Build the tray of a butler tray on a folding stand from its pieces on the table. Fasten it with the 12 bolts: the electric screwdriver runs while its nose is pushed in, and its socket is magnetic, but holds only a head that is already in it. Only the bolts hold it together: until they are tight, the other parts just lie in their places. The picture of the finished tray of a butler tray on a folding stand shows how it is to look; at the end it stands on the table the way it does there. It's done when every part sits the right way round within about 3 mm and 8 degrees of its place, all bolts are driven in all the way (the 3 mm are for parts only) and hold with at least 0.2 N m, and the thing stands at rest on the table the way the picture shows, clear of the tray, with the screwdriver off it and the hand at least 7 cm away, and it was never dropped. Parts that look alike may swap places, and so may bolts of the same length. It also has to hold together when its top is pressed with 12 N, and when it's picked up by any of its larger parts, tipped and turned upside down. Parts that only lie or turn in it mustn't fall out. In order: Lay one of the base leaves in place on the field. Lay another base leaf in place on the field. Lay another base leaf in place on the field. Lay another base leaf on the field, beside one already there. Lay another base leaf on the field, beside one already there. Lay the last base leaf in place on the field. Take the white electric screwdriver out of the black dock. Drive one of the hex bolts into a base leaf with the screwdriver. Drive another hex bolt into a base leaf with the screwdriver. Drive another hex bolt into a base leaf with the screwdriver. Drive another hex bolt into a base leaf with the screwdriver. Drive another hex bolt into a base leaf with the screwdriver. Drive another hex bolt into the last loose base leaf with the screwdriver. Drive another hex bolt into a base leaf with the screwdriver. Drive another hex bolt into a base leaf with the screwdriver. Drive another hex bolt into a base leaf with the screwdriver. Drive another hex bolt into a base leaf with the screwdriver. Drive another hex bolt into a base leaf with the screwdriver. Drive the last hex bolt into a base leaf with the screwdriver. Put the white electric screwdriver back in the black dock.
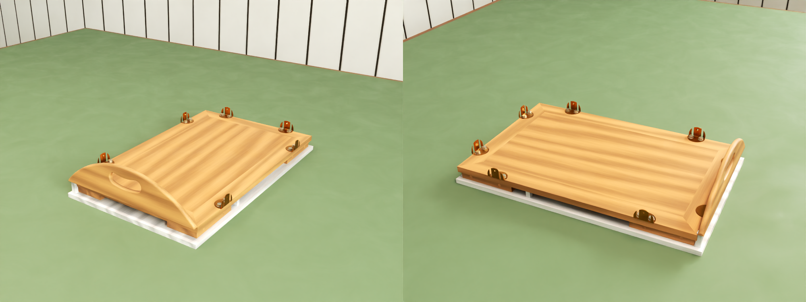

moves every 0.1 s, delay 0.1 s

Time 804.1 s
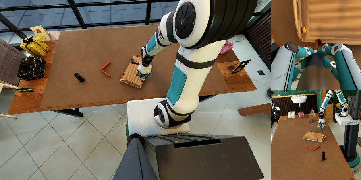C568 R518677352495600495597506525020t500478644i517493641m510512640r490513641l482494642e536531297

Rt499519488m486484485
Rt499519488
Rt499519488
Rt499519488r510480485
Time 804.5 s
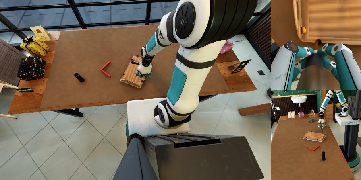C568 R518677352495600495597506525020t500478643i517493641m510512640r490513641l482494642e537531297

Rt499519488
Rt499519488
R500500500500500499500t499519488
R495500501498500494500t499519488l526501483
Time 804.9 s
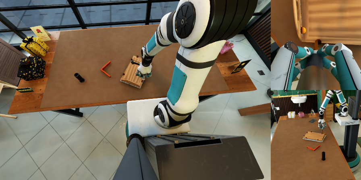C568 R518677352495600495597506525020t500478643i517493641m510512640r490513641l482493642e536531297

R489500503495500488500t499519488m487484485
R486500505494500485500t499519488
R486501505494500485500t499519488
R486501505494500485500t499519488
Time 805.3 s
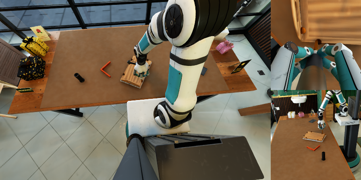C568 R513677353512599489596491526020t500478643i517494641m510512640r490513641l482493642e529535304

R486501506494501485500t499519488
R486502506494501485500t499519488
R487502506494500486500t499519488
R493501503496500491500t499519488
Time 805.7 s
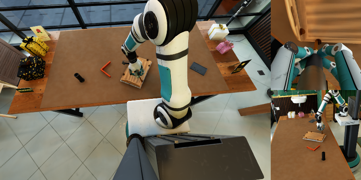C568 R508678356534592480592472527020t500478643i517494641m509512640r489513641l482493642e518543313

R498498500t499519488
R502496499t499519488i478507484
R502495499t499519488
R500490500t499519488r511481485l526503482
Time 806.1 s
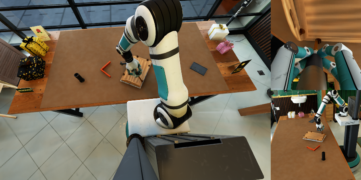C568 R507677356539589477591468528020t500478643i517494641m509512640r489513641l482493642e517544313

R497486500t499519488
R498490500t499519488
R500495499t499519488
Rt499519488
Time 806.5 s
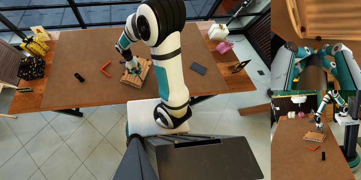C568 R506674357539589477591468528020t500478643i517494641m509512640r489513641l482493642e518542312

Rt499519488l526503483
Rt499519488
Rt499519488
Rt499519488
Rt499519488
Rt499519488
Rt499519488i478506484
Rt499519488
Rt499519488
Rt499519488
Rt499519488
Rt499519488
Rt499519488
Rt499519488
Rt499519488l526504483
Rt499519488
Rt499519488
Rt499519488i477506484
Rt499519488
Rt499519488
Rt499519488
Rt499519488
Rt499519488r511482486
Rt499519488
Rt499519488
Rt499519488
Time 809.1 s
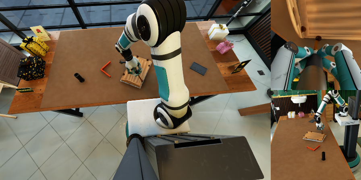C568 R506674356539589477591468528020t500478644i517493641m510512640r490513641l482493643e518542311

Rt499519488m488483485
Rt499519488
Rt499519488
Rt499519488
Rt499520488
Rt499520488
Rt499519488
Rt499519488
Rt499520488
Rt499520488
Rt499520488
Rt499519488
Rt499520488
Rt499520488
Rt499520488
Rt499520488
Rt499520488
Rt499520488
Rt499520488
Rt499520488
Rt499520488
Rt499520488
Rt499520488
Rt499520488
Rt499520488
Rt499520488
Rt499520488
Rt499520488
Rt499520488
Rt499520488
R503497500t499520488
R509492503500499502500t499520488
R519488507498498504500t499520488
R533490513496497506500t499520488
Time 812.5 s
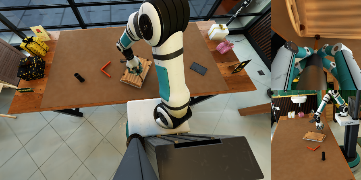C568 R510671358537590477591471529020t500478644i517493641m510512640r490513641l482493643e521541311

R545494518494496507500t499520488
R550496518493495507500t499520488
R550497517493494508500t499520488
R549497517495493509500t499520488
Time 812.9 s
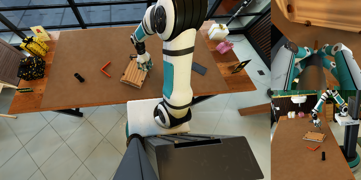C568 R529670366528591470591485538020t500478644i517493641m510512640r490513641l482493643e532541315

R550497517496493509500t499520488m488484486
R551496516497493509500t499520488
R552495515498493509500t499520488
R552496513499492509500t499520488
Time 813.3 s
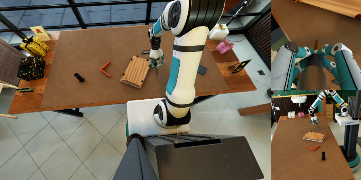C568 R551669373517593467588500548020t500478644i517493641m510512640r490513641l482493643e543542318

R551498512499491509500t499520488
R550498512500489508500t499520488
R549497513501489508500t499520488l525504483
R550497512502488508500t499520488
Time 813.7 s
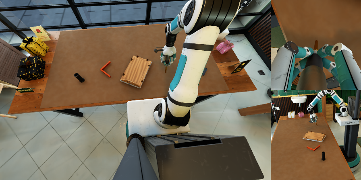C568 R573669378509595469579512560020t500478644i517493641m510512640r490513641l482493643e554544320

R551498511502487508500t499520488
R551498509503487507500t499520488
R551498508504486507500t499520488
R552496508505484506500t499520488
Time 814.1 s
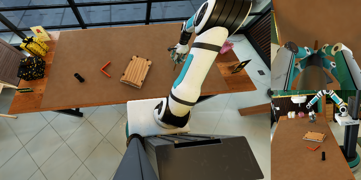C568 R595668383503597474563518575020t500478643i517493641m510512640r490513641l482493643e565548322

R552496508505483505500t499520488i477505485
R551496509505483505500t499520488
R550497510505482504500t499520488
R550497510505481503500t499520488
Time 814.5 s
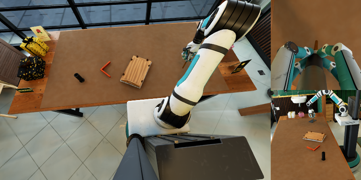C568 R617668387500598482540517590020t500478644i517493641m510512640r490513641l482493643e575553322

R549497510506480502500t499520488
R548499510506480502500t499520488
R547502510506480501500t499520488
R544505510505480500500t499520488
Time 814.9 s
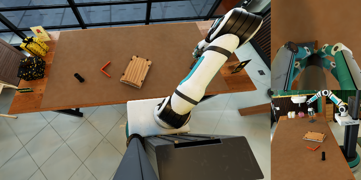C568 R639668392501600490510510599020t500478644i517493641m510512640r490513641l482493643e585561324

R537507509504482500500t499520488
R525510506502488500500t499520488i477506484
R514512503501494499500t499520488
R505512502t499520488
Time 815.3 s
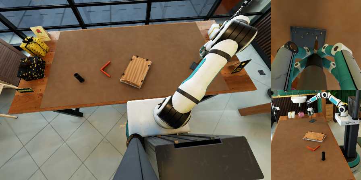C568 R651674395502600494491506599020t500478644i517493641m510512640r490513641l482493643e592569326

R501509501500500500500t499520488
Rt499520488
Rt499520488
Rt499520488
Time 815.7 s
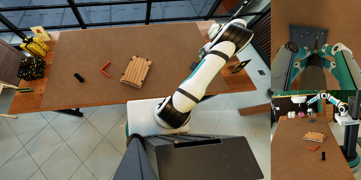C568 R652676396502600494491507599020t500478644i517493641m510512640r490513641l482493643e593572327

R499498499t499520488
Rt499520488
Rt499520488
Rt499520488
Rt499520488
Rt499520488
Rt499520488
Rt499520488
Rt499520488
Rt499520488
Rt499520487
Rt499520487
Rt499520488
Rt499520488
Rt499520488
Rt499520487
Rt499520487
Rt499520487
Rt499520488i477505484
Rt499520488
Rt499520487
Rt499520487
Rt499520487
Rt499520488
Rt499520488
Rt499520487
Rt499520487
Rt499520487
Rt499520488
Rt499520488
Rt499520487
Rt499520487
Rt499520487
Rt499520488
Rt499520488
Rt499520487
Rt499520487
Rt499520487
R497499497t499520488
R494502494t499520488
R493505493t499520487
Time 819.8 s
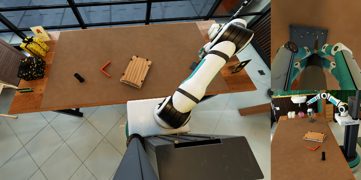C568 R651677395502600494491506599020t500478643i517493641m510512640r490513641l482493643e592571327

R495506495501500499500t499520487
R498504497t499520487
R499502498500500500500t499520487
R499501499t499520487
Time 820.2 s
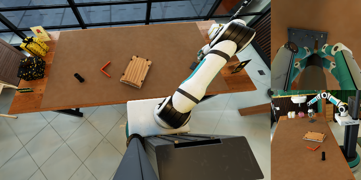C568 R650680394502600494491506599020t500478643i517493641m510512640r490513641l482493643e592570327

R499501499t499520488
Rt499520488
Rt499520488i477506484
R499499500500508500500t499520487
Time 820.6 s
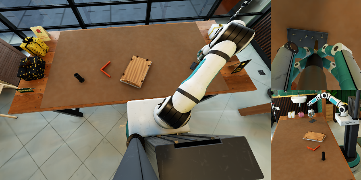C568 R650681394502600494491506599020t500478643i517493641m510512640r490513641l482493642e592570327

R501499502500521500500t499520488
R502499504500528500500t499520488
R502499504500530500500t499520488
R501499504500531500500t499520488
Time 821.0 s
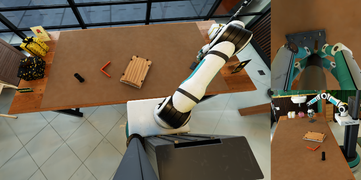C568 R651681396500600493528506596020t500478643i517493641m510512640r490513641l482493643e593573328

R500499504500531500500t499520487
R501499505500531500500t499520488
R501498505501531499500t499520488
R502498504501530499500t499520488
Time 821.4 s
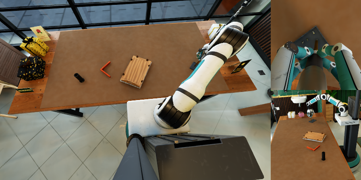C568 R651681398497600494569506572020t500478643i517493641m510512640r490513641l482493643e594577329

R502499503500530500500t499520487
R502499503500531500500t499520487
R501499504501531500500t499520488
R501499504501531500500t499520488
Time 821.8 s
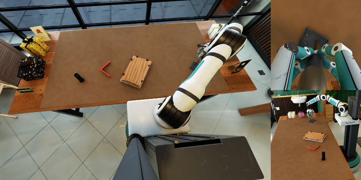C568 R652681400495600496594506533020t500478643i517493641m510512640r490513641l481493642e596579329

R501499503500531500500t499520488
R501499503500530500500t499520488m488483486
R500499504500530500500t499520488
R500499504500531499500t499520488
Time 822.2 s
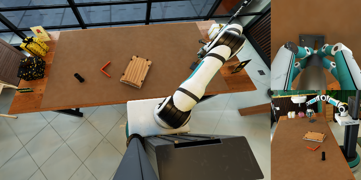C568 R653681402493600498599506487020t500478643i517493641m510512640r490513641l481493643e596581330

R500499504501531499500t499520487
R500499504501530500500t499520487
R500499504500530500500t499520487
R500498504500523500500t499520487
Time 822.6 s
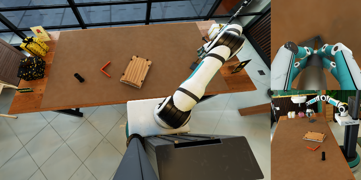C568 R653681404493600501583506444020t500478643i517493641m510512640r490513641l481493643e597582330

R499498505t499520487
R498498506t499520487
R498498504t499520487
R498499502t499520487m488483485
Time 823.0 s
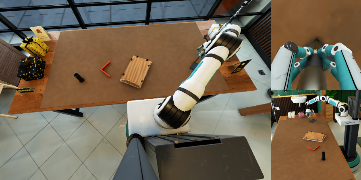C568 R653681407494600501577506437020t500478643i517493641m510512640r490513641l481493643e596584331

Rt499520487
R499497499t499520487
R499496498
R500493498t499520487
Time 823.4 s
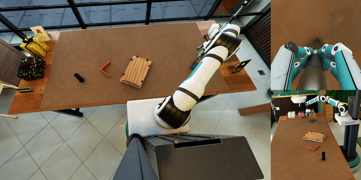C568 R653681407494600501577506437020t500478643i517493641m510512640r490513641l481493643e596583331

R500490497t499520487
R504491493504500503500t499520487
R509496488510500509500t499520487
R513501483513500513500t499520487
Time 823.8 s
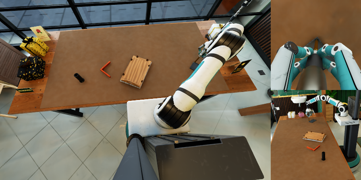C568 R655678405488599508577515438020t500478643i517493641m510512640r490513641l481493643e599581327

R514503481515500513500t499520487
R512505480517501512500
R510506479518502512500
R508508477519503511500
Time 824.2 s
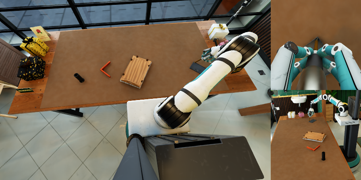C568 R659681397470590532571543444020t500478643i517493641m510512640r490513641l481493643e607580319

R507510477519504510500
R504510478519506509500
R500511479519507507500
R498512480518508505500
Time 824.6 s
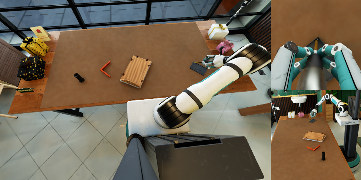C568 R661686388463570561558569456020t500478643i517493641m510512640r490513641l481493643e614580309

R497511482516509504500
R494510483515510503500
R491509484515512502500
R489508485513513499500
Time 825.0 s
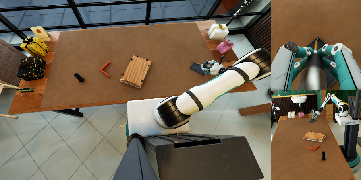C568 R659690383471554579549579464020t500478643i517493641m510512640r490513641l481493643e617580303

R487507487511513497500
R488505491507510498500
Rt499520488
Rt499520488
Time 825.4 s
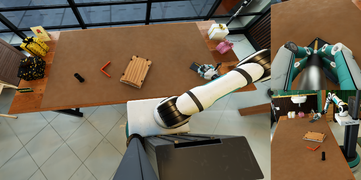C568 R655693380484546588547582466020t500478643i517493641m510512640r490513641l481493643e617578301

Rt499520488
Rt499520488
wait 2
R499498499500500499500
hold
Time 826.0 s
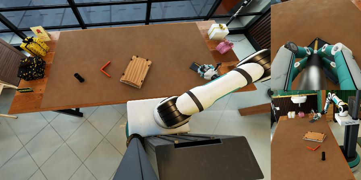C568 R655693380484546587547581466020t500478643i517493641m510512640r490513641l481493643e617577301

Rt499520488
Rt499520488
Rt499520488
Rt499520488
Rt499520488
Rt499520488
Rt499520488
Rt499520488
Rt499520488
Rt499520488
Rt499520488
Rt499520488l525504484
Rt499520488
Rt499520488
Rt499520488
Rt499520488
Rt499520488
Rt499520488
Rt499520488
Rt499520488
Rt499520488
Rt499520488
Rt499520488
Rt499520488
Rt499520488
Rt499520488
R499499500t499520488
R498500501500502500500t499520488
R496501503500503500500t499520488
R495501504500504500500t499520488r511483487
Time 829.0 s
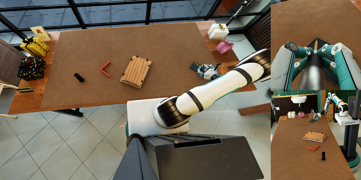C568 R655693380486546588547581465020t500478643i517493641m510512640r490513641l481493643e616577302

R495501504499504499500t499520488
R496501503t499520488
R498500503t499520488
Rt499520488
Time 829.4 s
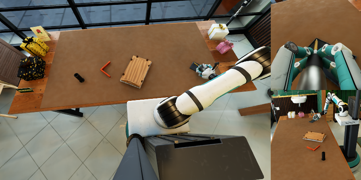C568 R654695382490547588546581463020t500478643i517493641m510512640r490513642l481493643e615577304

Rt499520488
Rt499520488
Rt499520488
Rt499520488
Rt499520488
Rt499520488
Rt499520488
Rt499520488
Rt499520488
Rt499520488
Rt499520488
Rt499520488
Rt499520488
R499499500t499520488
R499500501t499520488
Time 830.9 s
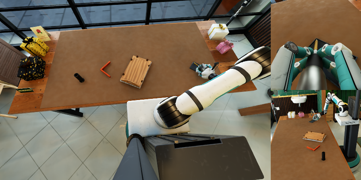C568 R654695383490546588546581463020t500478643i517493641m510512640r490513641l481493643e615577304

R499501502t499520488
R499501502500500500500t499520488
R499501502t499520488
R499501502t499520488
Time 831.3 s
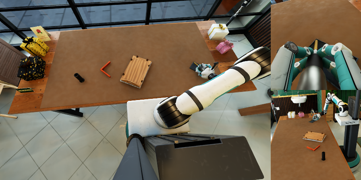C568 R654695384490546588546581464020t500478643i517493641m510512640r490513641l481493643e616578305

R499501502499502503500t499520488
R499501502498507511500t499520488
R499501501497511518500t499520488
R498500501497512521500t499520488
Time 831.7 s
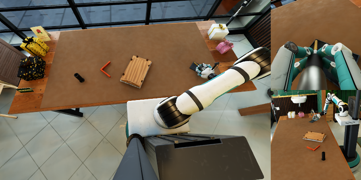C568 R654695384490545589529586459020t500478643i517493641m510512640r490513642l481493643e616579305

R498500500497513522500t499520488r511482486
R498500500497513522500t499520488
R498500500498512519500t499520488
R498500501498507511500t499520488
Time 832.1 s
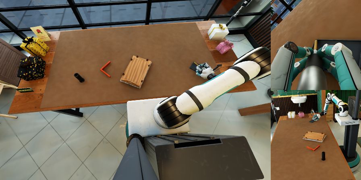C568 R654695384492544590493589456020t500478643i517493641m510512640r490513642l481493643e616578305

R499499501t499520488
R499498502t499520488
R499497502t499520488
R498496501t499520488
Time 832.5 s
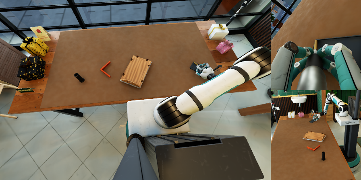C568 R654695384492544589489589455020t500478643i517494641m510512640r490513642l481493643e615578305

R498496500t499519488
R499496497t499519488
R500496494t499519488
R500496491t499519488
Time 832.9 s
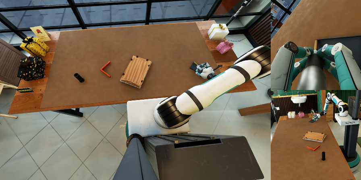C568 R653694383492545589489588454020t500478643i517494641m510512640r490513642l481493643e615577304

R500496490t499519488
R501496491t499519488
R500497493t499519488
Rt499519488
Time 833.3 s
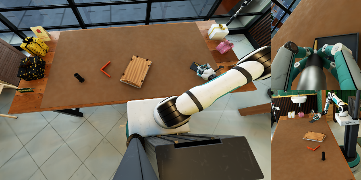C568 R654693380493545589490588454020t500478643i517494641m510512640r490513642l481493643e615575302

Rt499519488
Rt499519488i477505484
Rt499519488
R500498499t499519488
Rt499519488
Rt499519488
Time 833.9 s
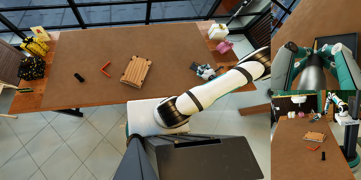C568 R654693380492545589490588454020t500478643i517493641m510512640r490513642l481493643e615575302

Rt499519488
Rt499519488
Rt499519488
Rt499519488
Rt499519488
Rt499519488
Rt499519488
Rt499519488
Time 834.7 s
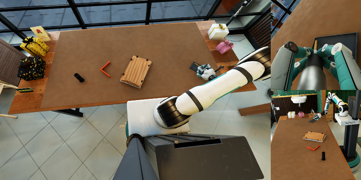C568 R654693380492545589490588454020t500478643i517493641m510512640r490513642l481493643e615575302

Rt499519488
Rt499519488
Rt499519488
Rt499519488
Rt499519488
Rt499519488
Rt499519488
Rt499519488
Rt499519488m488482484
Rt499519488
Rt499519488
Rt499519488
Rt499519488
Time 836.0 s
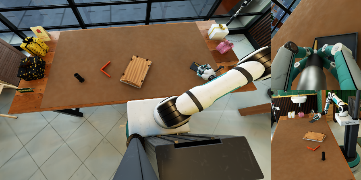C568 R654693380492545589490588454020t500478643i517493641m510512640r490513642l481493643e615575302

Rt499519488
Rt499519488
Rt499519488
Rt499519488
Rt499519488
Rt499519488
Rt499519488
Rt499519488
Rt499519488
Rt499519488
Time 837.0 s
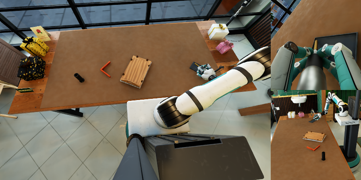C568 R654693380492545589490588454020t500478643i517493641m510512640r490513642l481493643e615575302

Rt499519488
Rt499519488
Rt499519488
Rt499519488
R499498499t499519488
R498490499501500499500t499519488
R497479499501500498500t499519488
R490471496499498498500t499519488
R479467492496494499500t499519488
